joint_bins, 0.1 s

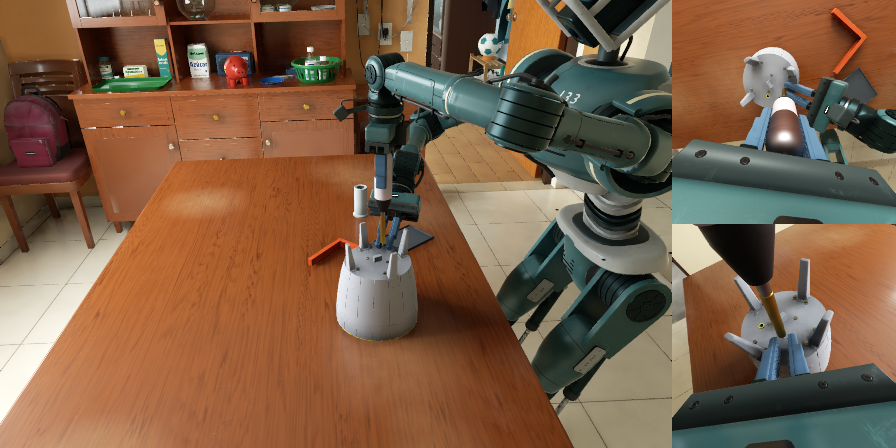R joints 62 29 -82 104 -123 35 10, 473 76 156, 32 76 -56, 92 -38 1, 13. L joints 111 25 -98 88 -71 92 39, 478 88 316, -1 0 -100, -38 -93 0, 36. Torso joints 395. Base. Camera 595 1004 716, -2 -88 -48, -100 3 -3

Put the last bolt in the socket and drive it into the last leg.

128 128 128 128 128 128 128 29 128 128 128 127 128 129 128 1 128 128 128 128
